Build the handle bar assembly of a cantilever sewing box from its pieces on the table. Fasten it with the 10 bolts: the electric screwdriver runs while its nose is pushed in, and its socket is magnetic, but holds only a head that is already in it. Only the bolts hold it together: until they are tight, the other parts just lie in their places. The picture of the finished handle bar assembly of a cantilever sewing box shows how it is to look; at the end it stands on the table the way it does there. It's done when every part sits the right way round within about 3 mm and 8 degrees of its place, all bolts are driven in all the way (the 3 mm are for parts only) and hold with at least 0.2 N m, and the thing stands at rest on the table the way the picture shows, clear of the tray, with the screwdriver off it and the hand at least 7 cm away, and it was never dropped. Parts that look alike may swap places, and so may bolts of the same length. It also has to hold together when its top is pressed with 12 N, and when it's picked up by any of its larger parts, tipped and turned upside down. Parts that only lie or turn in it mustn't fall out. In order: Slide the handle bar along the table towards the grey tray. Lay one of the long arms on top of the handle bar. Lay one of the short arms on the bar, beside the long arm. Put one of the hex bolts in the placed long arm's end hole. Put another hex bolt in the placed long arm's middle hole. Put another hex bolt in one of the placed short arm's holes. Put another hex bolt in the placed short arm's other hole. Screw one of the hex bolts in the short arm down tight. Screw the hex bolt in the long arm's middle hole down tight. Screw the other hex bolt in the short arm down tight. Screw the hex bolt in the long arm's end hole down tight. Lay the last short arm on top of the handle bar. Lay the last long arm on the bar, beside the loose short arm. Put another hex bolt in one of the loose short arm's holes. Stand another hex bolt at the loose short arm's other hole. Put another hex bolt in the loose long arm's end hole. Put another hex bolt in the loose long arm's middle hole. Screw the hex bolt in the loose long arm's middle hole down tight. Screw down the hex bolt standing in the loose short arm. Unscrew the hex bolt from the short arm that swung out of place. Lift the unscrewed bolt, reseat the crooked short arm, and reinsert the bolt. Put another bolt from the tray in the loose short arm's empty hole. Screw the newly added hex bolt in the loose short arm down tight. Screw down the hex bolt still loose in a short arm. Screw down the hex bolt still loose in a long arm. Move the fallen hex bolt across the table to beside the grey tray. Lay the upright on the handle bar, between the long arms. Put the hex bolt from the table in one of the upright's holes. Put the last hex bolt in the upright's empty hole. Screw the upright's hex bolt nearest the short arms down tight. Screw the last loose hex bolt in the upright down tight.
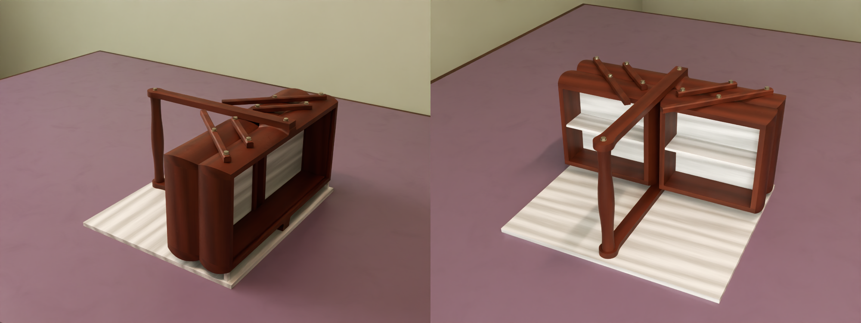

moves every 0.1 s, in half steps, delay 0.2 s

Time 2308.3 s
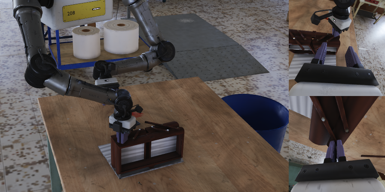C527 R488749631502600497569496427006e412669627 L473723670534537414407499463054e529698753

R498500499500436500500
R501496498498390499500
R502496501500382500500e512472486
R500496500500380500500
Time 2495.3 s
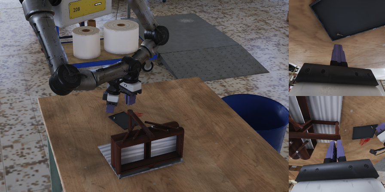C527 R492739697497600504435495576006e432684641 L463777747478598501510503401000e523694800

hold
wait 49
R500500500498496499500
R500500500498460499500
R500500503500420500500
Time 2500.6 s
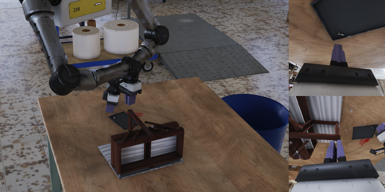C527 R492739697498600503434496575006e432684641 L463778747478597501510503401000e523693800

R503498500502400501500
R501500498502396501500
R500500500500396500500
R500500500500396500500
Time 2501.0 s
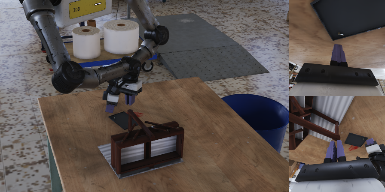C527 R491739696496600501401496516006e438676636 L464778747478597501510503401000e523693800

R500498500500396500500e537452482
R498498499500396500500
R498498499500396500500
R499500502502400501500
